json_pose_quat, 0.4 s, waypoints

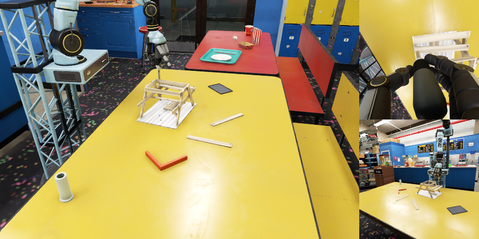R 488 142 246, 7 -5 -100, 90 -42 9, 24, tips 0 -21 175, 30 19 177, 0 27 178, -30 107 171. Base. Camera 826 -1326 729, -12 86 -49, 99 14 -1
{"arm": {"position": [0.488, 0.142, 0.246], "rotation": [0.040, 0.842, 0.538, 0.018], "gripper": 0.024, "thumb": [0.000, -0.021, 0.175], "index": [0.030, 0.019, 0.177], "middle": [0.000, 0.027, 0.178], "ring": [-0.030, 0.107, 0.171]}, "base": [0.000, 0.000, 0.000]}

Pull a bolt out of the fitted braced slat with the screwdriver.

{"arm": {"position": [0.490, 0.142, 0.250], "rotation": [0.042, 0.842, 0.538, 0.021], "gripper": 0.009, "thumb": [0.000, 0.002, 0.166], "index": [0.030, -0.001, 0.169], "middle": [0.000, 0.004, 0.169], "ring": [-0.030, 0.108, 0.171]}}
